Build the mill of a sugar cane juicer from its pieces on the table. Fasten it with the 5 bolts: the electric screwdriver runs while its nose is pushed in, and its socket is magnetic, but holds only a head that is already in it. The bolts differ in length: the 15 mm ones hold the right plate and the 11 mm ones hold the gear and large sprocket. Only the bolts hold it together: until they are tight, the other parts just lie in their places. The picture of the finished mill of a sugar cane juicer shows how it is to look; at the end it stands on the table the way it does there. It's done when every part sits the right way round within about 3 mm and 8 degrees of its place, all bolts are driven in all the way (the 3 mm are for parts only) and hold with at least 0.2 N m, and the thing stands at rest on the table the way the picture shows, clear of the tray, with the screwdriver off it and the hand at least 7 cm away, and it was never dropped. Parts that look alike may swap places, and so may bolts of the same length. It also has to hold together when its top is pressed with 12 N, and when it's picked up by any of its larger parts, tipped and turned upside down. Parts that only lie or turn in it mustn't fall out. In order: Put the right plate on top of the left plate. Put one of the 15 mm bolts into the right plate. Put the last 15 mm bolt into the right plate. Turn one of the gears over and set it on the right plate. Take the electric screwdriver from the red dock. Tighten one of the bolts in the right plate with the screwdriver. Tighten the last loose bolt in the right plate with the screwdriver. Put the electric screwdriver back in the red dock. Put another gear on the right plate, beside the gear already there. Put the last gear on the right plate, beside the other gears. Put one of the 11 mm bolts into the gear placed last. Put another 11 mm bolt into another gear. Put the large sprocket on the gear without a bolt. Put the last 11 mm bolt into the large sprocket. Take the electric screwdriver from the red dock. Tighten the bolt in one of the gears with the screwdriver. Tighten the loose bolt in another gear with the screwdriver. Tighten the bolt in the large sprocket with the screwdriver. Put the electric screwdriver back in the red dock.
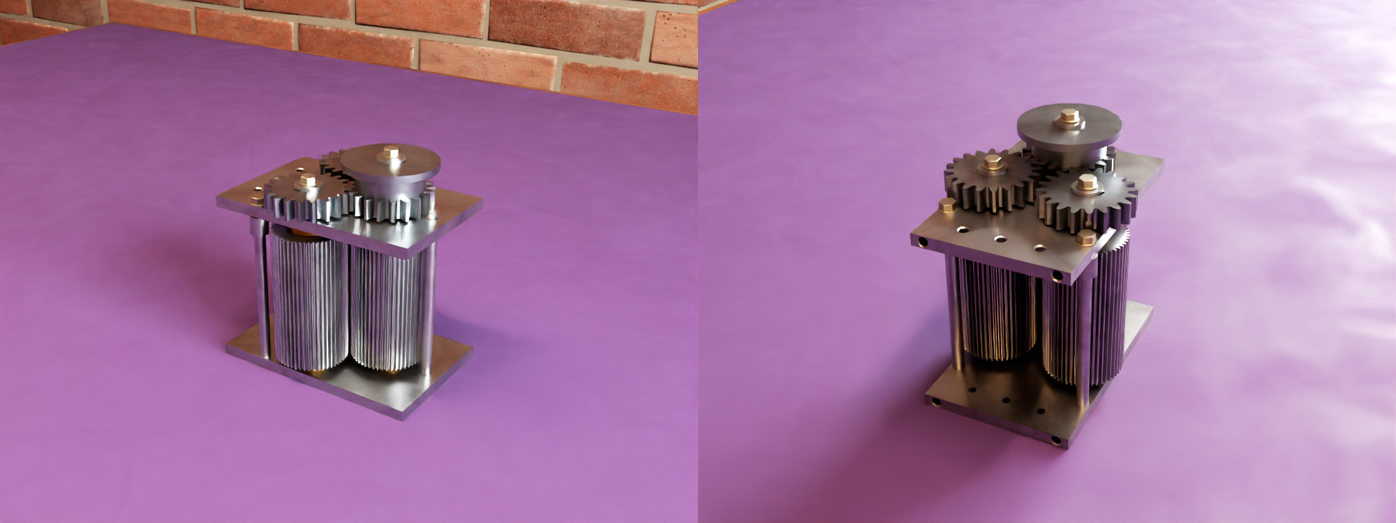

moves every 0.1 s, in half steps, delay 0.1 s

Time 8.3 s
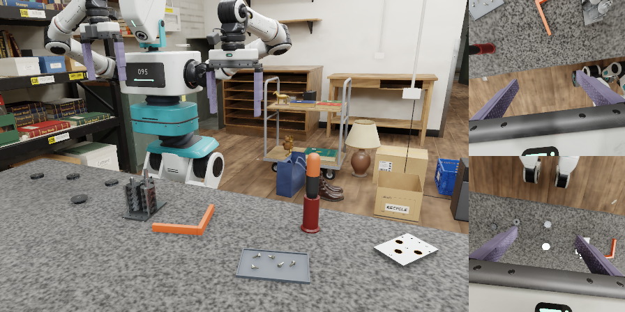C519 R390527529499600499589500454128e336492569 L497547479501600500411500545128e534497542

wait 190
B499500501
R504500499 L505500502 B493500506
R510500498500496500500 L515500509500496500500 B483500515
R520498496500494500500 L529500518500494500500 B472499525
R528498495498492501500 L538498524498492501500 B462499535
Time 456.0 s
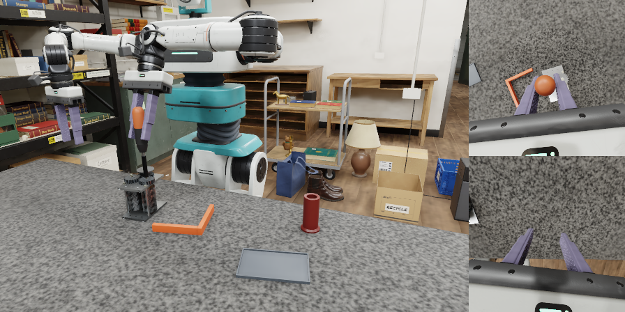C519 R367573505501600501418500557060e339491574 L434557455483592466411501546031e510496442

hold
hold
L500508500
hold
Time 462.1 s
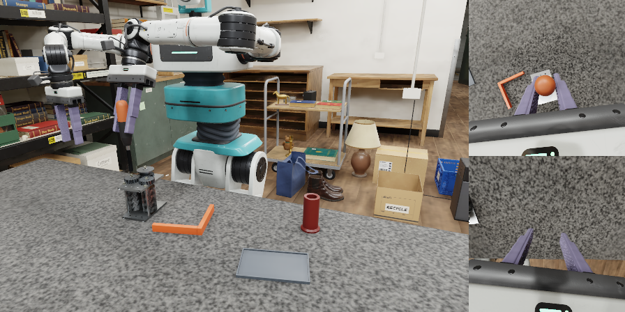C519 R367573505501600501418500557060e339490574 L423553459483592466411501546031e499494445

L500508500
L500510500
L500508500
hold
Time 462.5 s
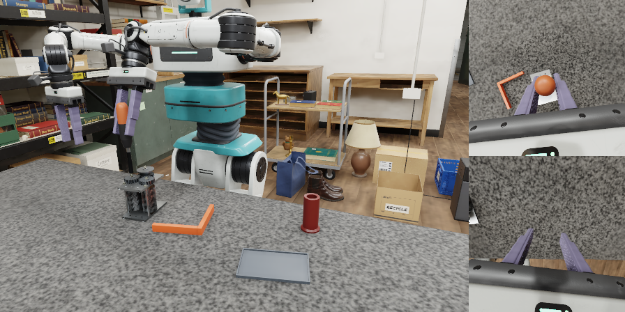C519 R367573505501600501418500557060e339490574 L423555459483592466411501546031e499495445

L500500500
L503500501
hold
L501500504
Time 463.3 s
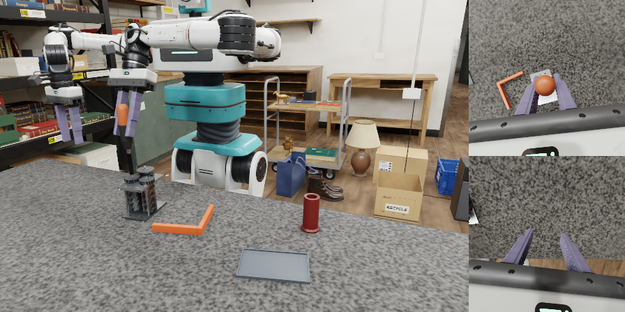C519 R367573505501600501418500557060e339490573 L423556459483592466411501546031e498495445

hold
L502508499
L500510500
L500510500
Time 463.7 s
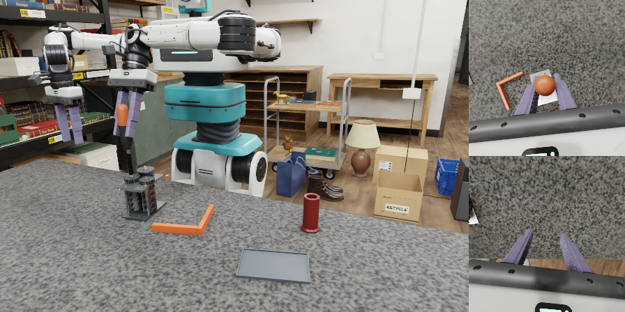C519 R367573505501600501418500557060e339490573 L423556459483592466411501546031e499495445

L500510500
hold
hold
L502510499
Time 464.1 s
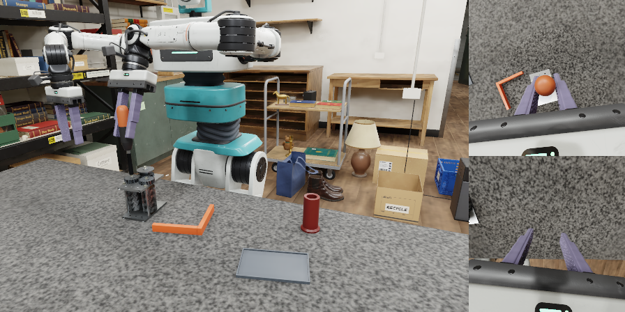C519 R367573505501600501418500557060e339490573 L423557459483592466411501546031e498496445

hold
hold
L499506498
hold
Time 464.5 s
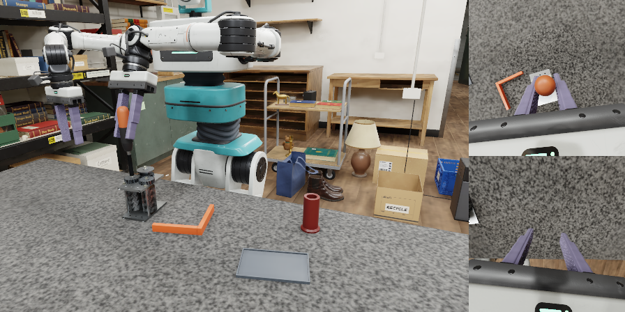C519 R367573505501600501418500557060e339490573 L423557459483592466411501546031e499496445

L500508500
hold
hold
hold
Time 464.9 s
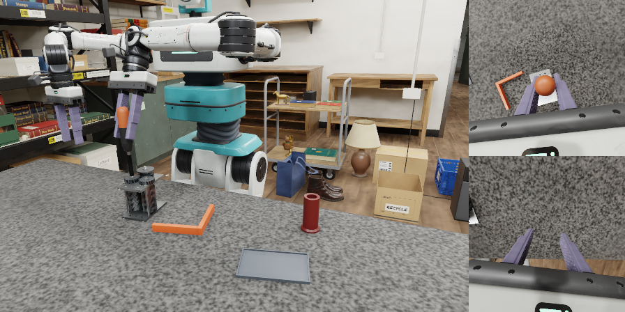C519 R367573505501600501418500557060e339490573 L423557459483592466411501546031e499496445

hold
L499508498
hold
L499508498
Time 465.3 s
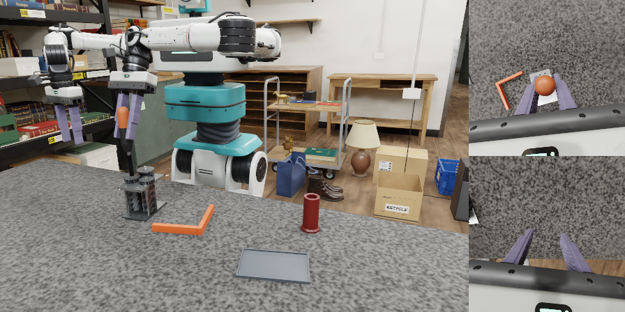C519 R367573505501600501418500557060e339490573 L423558459483592466411501546031e499496445

hold
hold
L502508499
hold
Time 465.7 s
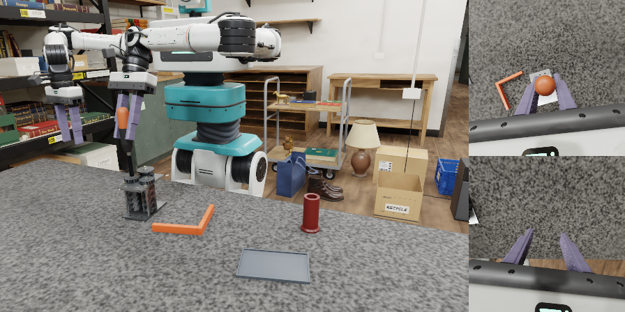C519 R367573505501600501418500557060e339490573 L423558459483592466411501546031e498496445

hold
L499508498
L500510500
hold
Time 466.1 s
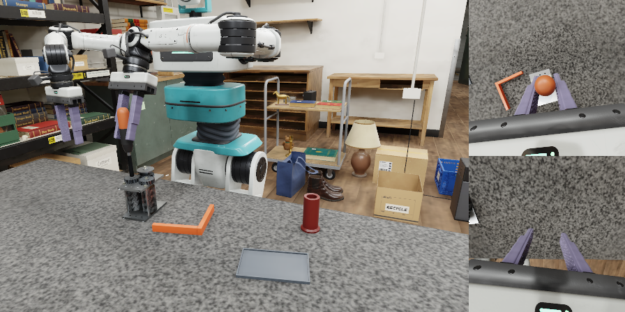C519 R367573505501600501418500557060e339490573 L423558459483592466411501546031e499497445

hold
L499508498
hold
L500508500
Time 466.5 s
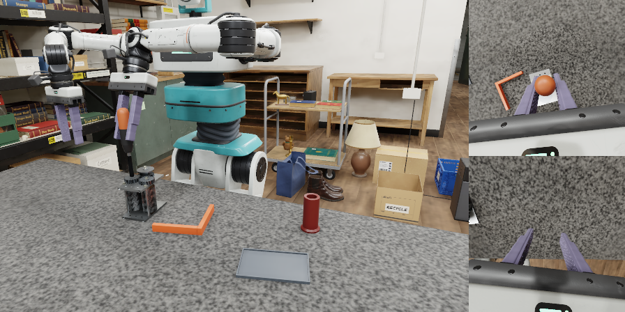C519 R367573505501600501418500557060e339490573 L423558459483592466411501546031e499497445

hold
hold
L500510500
hold
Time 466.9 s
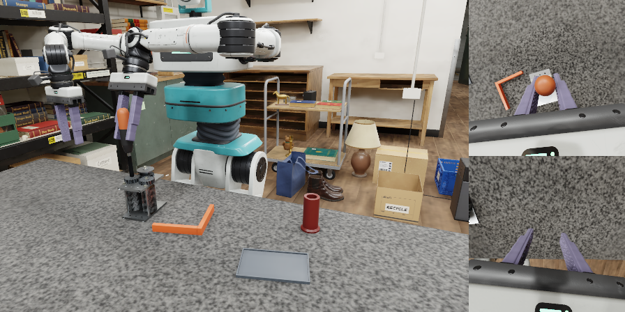C519 R367573505501600501418500557060e339490573 L423558459483592465411501546031e498497445

hold
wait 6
L499508498
L500494500
L500476500e501482502
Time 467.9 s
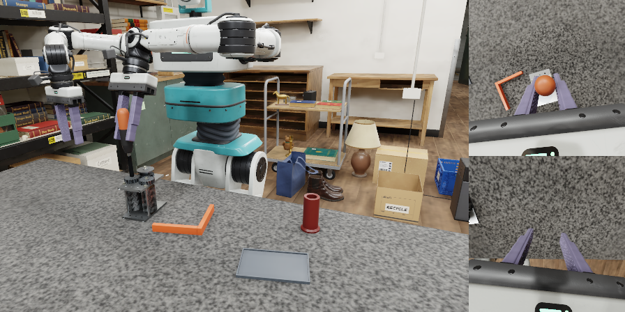C519 R367573505501600501418500557060e339490573 L423558459483592466411501546031e498497445

L507468506
L515460511
L527466519
L535474523
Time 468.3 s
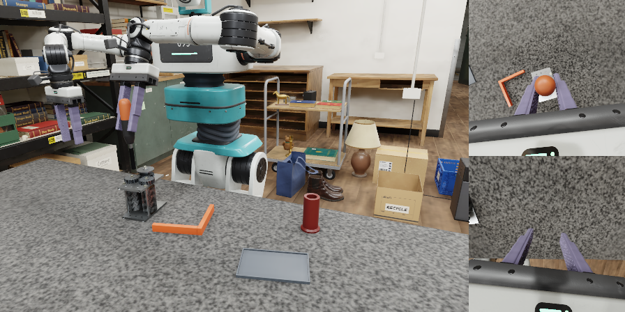C519 R367573505501600501418500557060e339491574 L425552461483592466411501546031e500493445

L531488522
L522500517
L511502511
L503500503
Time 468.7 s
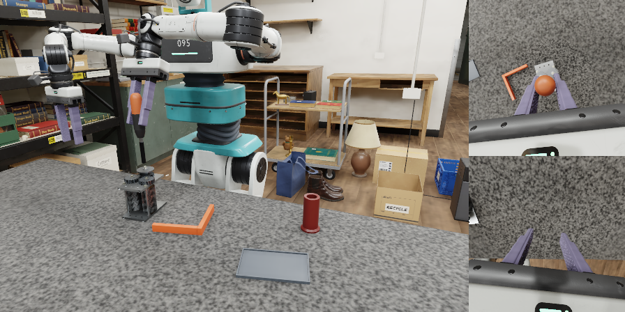C519 R367573505501600501418500557060e339491574 L431550465483592466411501546031e502492445

hold
hold
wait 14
L500504500
L500508500
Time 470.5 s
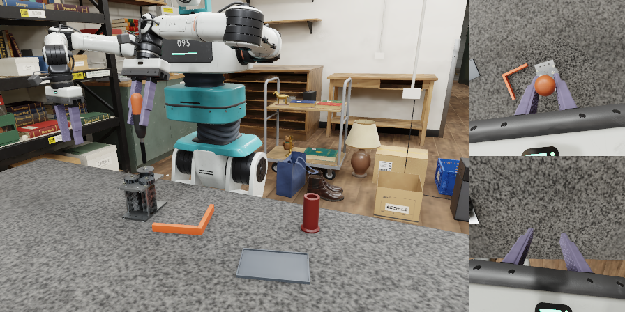C519 R367573505501600501418500557060e339491574 L431550465483592466411501546031e502492445

L500508500
L502506499
L502504499
L499502498
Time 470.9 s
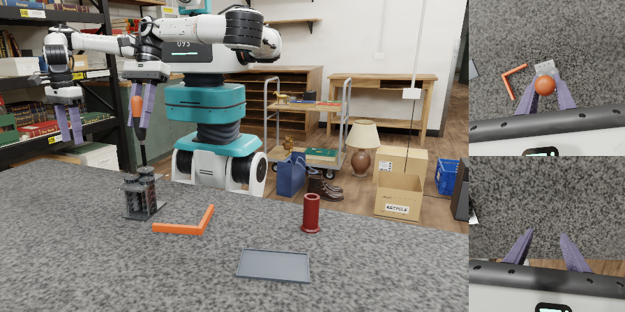C519 R367573505501600501418500557060e339491574 L431552465483592466411501546031e503493444

L500500500
L503500501
hold
L501500502
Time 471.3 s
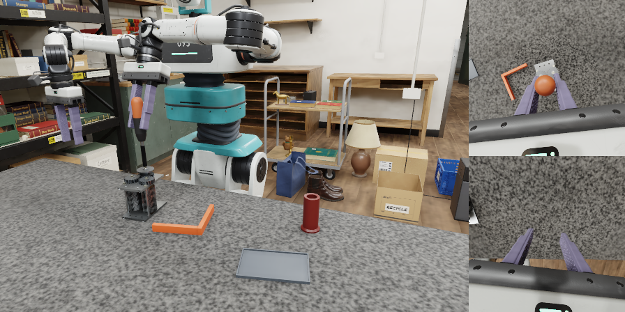C519 R367573505501600501418500557060e339491574 L431552465483592466411501546031e503493444

L499502503
L497502503
L498502501
L500502500
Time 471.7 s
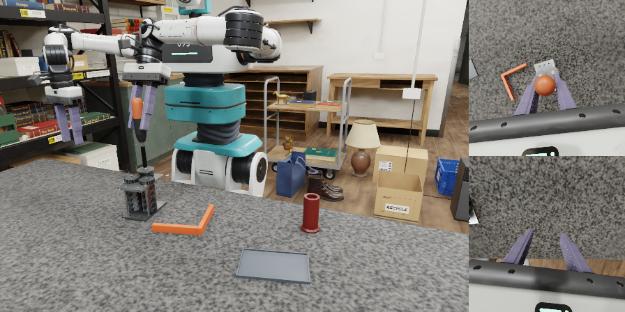C519 R367573505501600501418500557060e339491574 L431553465483592466411501546031e502493444

L502504499
L502506499
L502508499
L500508500
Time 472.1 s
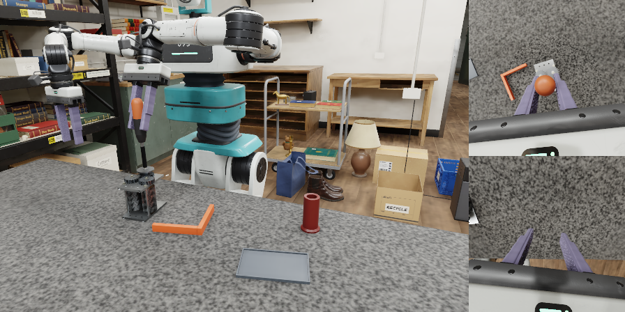C519 R367573505501600501418500557060e339491574 L431553465483592466411501546031e502494444

L500508500
hold
hold
L500508500
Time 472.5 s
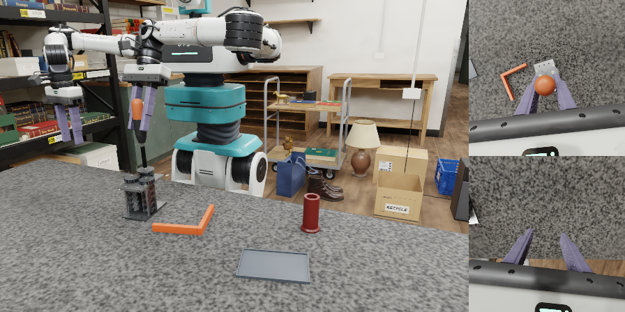C519 R367573505501600501418500557060e339491574 L431554465483592466411501546031e502494444

hold
L500508500
hold
hold
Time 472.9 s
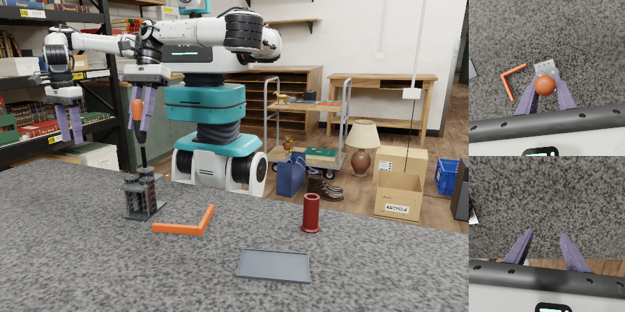C519 R367573505501600501418500557060e339491574 L431554465483592466411501546031e502494444

L500508500
hold
hold
L500508500
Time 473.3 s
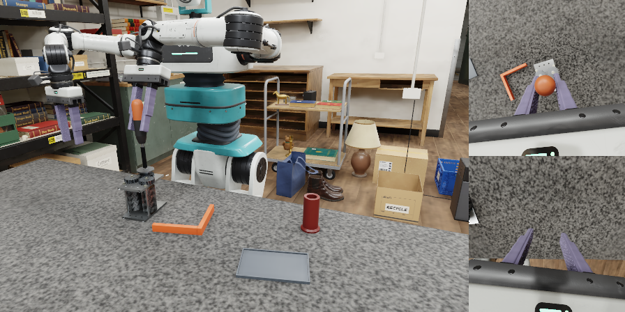C519 R367573505501600501418500557060e339491574 L431554465483592466411501546031e502494444

hold
hold
L500508500
hold
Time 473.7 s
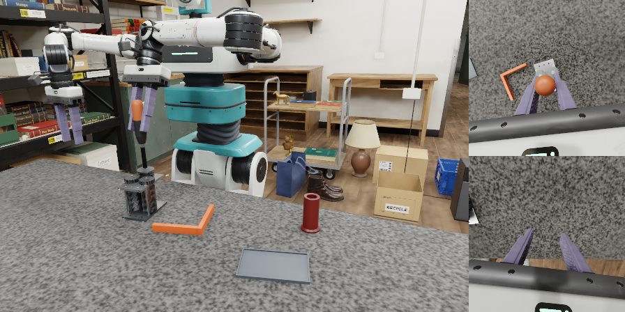C519 R367573505501600501418500557060e339491574 L431554465483592466411501546031e502494444

L500508500
hold
L500508500
hold
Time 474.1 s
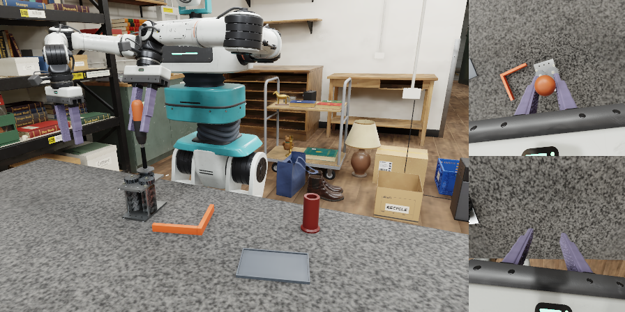C519 R367573505501600501418500557060e339491574 L431554465483592466411501546031e502494444

L500508500
hold
L500508500
hold
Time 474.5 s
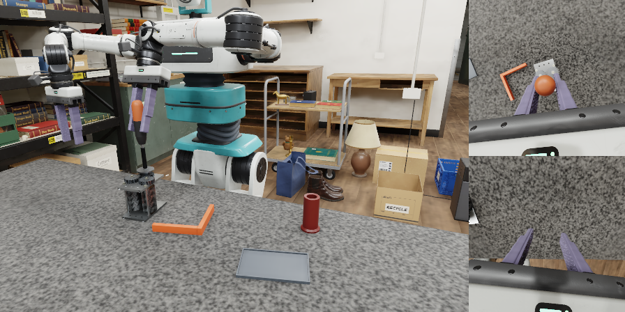C519 R367573505501600501418500557060e339491574 L431554465483592466411501546031e502494444

L500508500
hold
L500508500
hold
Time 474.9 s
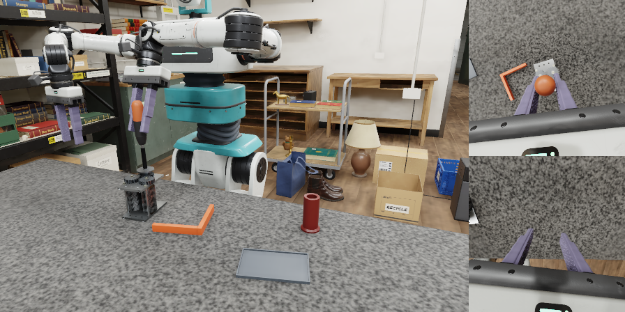C519 R367573505501600501418500557060e339491574 L431555465483592466411501546031e502494444

L500508500
L500510500
hold
hold
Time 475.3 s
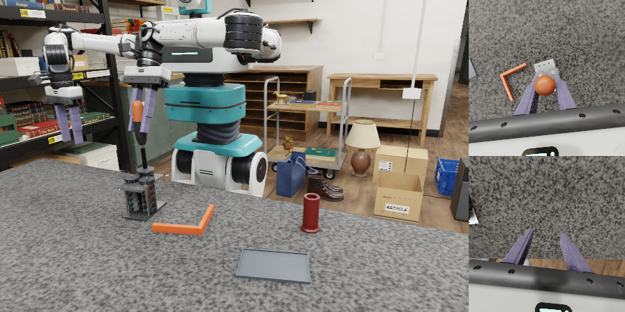C519 R367573505501600501418500557060e339491574 L431555465483592466411501546031e502495444

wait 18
L502506499
L510494498502496499500
L522484495502492499500e518486497
Re500494500 L547486488506484498500
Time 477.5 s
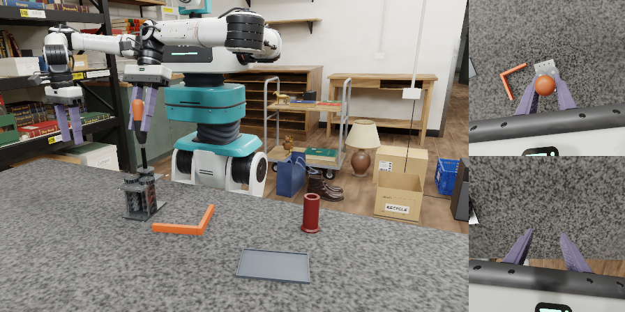C519 R366573505501600501418500557060e339491574 L432554465482592466410499544031e503494444

L573486479506476493500
L585484474507468497500
L592486471508462499500
L598484469506460500500e591480500
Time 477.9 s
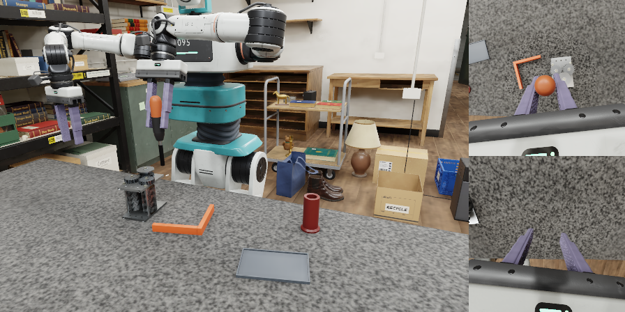C519 R367573505501600501418500557060e339490573 L448551460490594468403499526031e514493442

L601484468506460498500e595470507
L602486470506460498500
L600488470506460498500
L598492469503460497500
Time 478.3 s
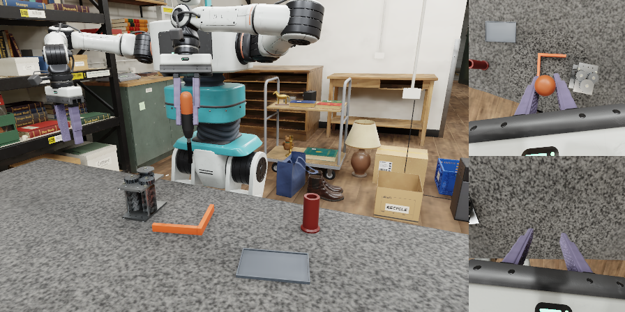C519 R367573505501600501418500557060e339490574 L470548454500596471400499496031e535489443

L596496472503460497500
L598498471500460496500e586504532
L601500468500460496500
L601502468500460496500
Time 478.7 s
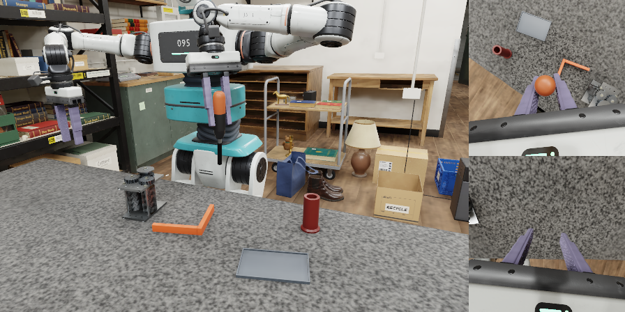C519 R367573505501600501418500557060e339491574 L491548448510596474406501466031e554491449

L601504468499460496500
L601506468498460494500
L600508470495460493500e564512552
Re499494498 L598510471495462493500
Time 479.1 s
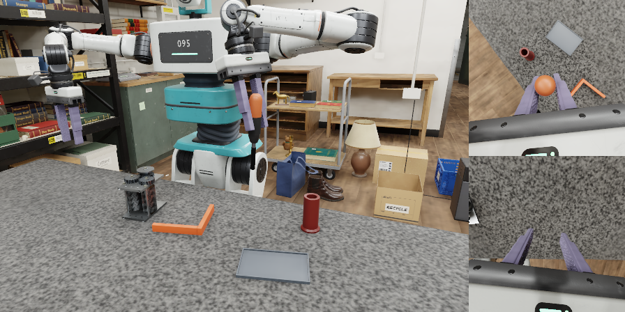C519 R367573505501600501418500557060e339491574 L514549441520596479420503440031e572495459

L596510470493462494500
L596512470493462494500
L592516471493464494500
L576512476493470494500
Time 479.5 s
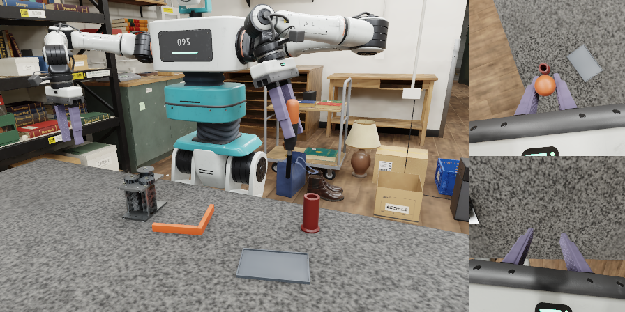C519 R367573505501600501418500557060e339490573 L535552435529594482441503419031e583497471

L558512483494478496500
L533520491497486497500
L514526497
L503516497
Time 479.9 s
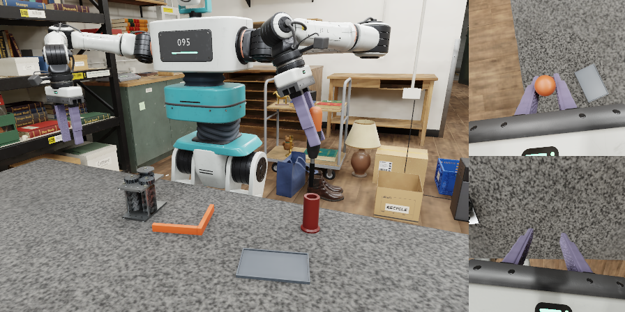C519 R367573505501600501418500557060e339490573 L545556432534593484454501411031e588500477

hold
L500498500
L500498500498500501500
hold
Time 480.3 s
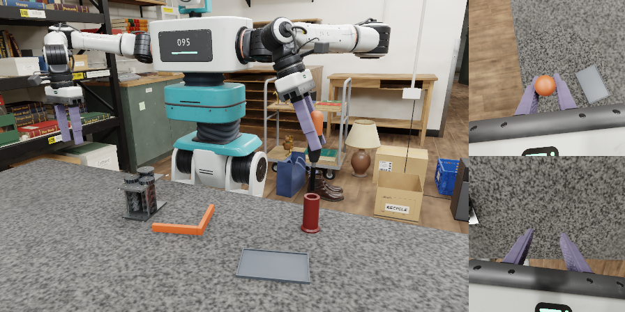C519 R367573505501600501418500557060e339490573 L546558431534592483454501411031e588500477

hold
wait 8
L501508502
L501520502
L500530500
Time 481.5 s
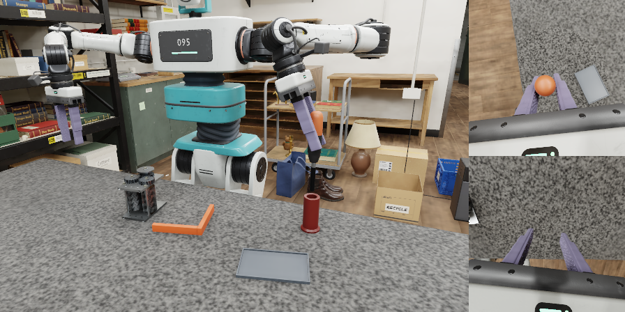C519 R367573505501600501418500557060e339490573 L546559431534592483454500411031e588500478

L498538501
L498546501
L498550501
L498552501
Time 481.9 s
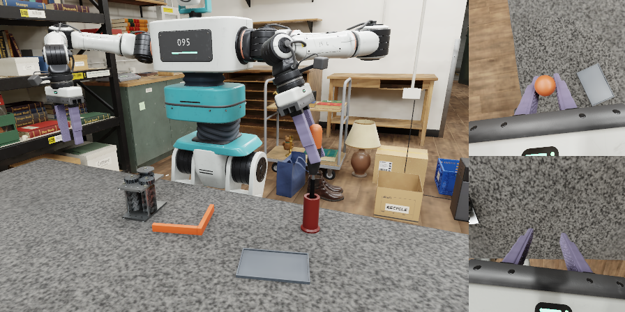C519 R367573505501600501418500557060e339490573 L546567431534592483454501411031e588501477

L498552501
L500544500
L500532500
L500522500
